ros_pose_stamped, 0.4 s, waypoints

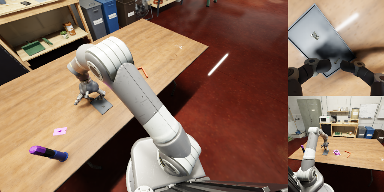R 523 393 29, -8 1 -100, 6 100 1, 16, tips 0 -21 158, 30 125 157, 0 18 160, -30 120 161. Base. Camera 10 143 731, 56 -11 -82, -19 -98 0
pose: {position: {x: 0.5226, y: 0.3926, z: 0.0294}, orientation: {x: -0.032, y: -0.999, z: -0.005, w: 0.040}}
gripper: {position: 0.0163}
thumb: {thumb_x: 0.0000, thumb_y: -0.0214, thumb_z: 0.1579}
index: {index_x: 0.0303, index_y: 0.1246, index_z: 0.1569}
middle: {middle_x: 0.0000, middle_y: 0.0182, middle_z: 0.1604}
ring: {ring_x: -0.0303, ring_y: 0.1199, ring_z: 0.1612}
base: {forward: 0.0000, left: 0.0000, turn_left: 0.000}

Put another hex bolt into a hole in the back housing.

pose: {position: {x: 0.5322, y: 0.3932, z: 0.0185}, orientation: {x: -0.064, y: -0.987, z: -0.030, w: 0.145}}
gripper: {position: 0.0093}
thumb: {thumb_x: 0.0000, thumb_y: -0.0196, thumb_z: 0.1568}
index: {index_x: 0.0303, index_y: 0.1171, index_z: 0.1634}
middle: {middle_x: 0.0000, middle_y: 0.0133, middle_z: 0.1583}
ring: {ring_x: -0.0303, ring_y: 0.1175, ring_z: 0.1631}
